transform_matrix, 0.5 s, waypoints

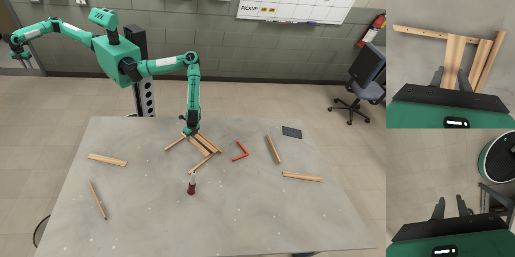R 559 -442 253, 0 0 -100, -78 63 0, 29. L 7 766 83, 0 0 -100, -100 4 0, 37. Base. Camera 672 1361 1127, -52 -45 -73, -71 70 8
right matrix: -0.628 -0.778 -0.005 0.559 -0.778 0.628 0.001 -0.442 0.003 0.004 -1.000 0.253; gripper: 0.029
left matrix: -0.040 -0.999 -0.001 0.007 -0.999 0.040 0.002 0.766 -0.002 0.001 -1.000 0.083; gripper: 0.037
base: 0.000 0.000 0.000

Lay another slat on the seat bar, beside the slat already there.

right matrix: -0.628 -0.778 -0.005 0.559 -0.778 0.628 0.000 -0.441 0.004 0.004 -1.000 0.253
left matrix: -0.014 -1.000 -0.004 -0.024 -1.000 0.014 -0.006 0.764 0.007 0.004 -1.000 0.053; gripper: 0.027
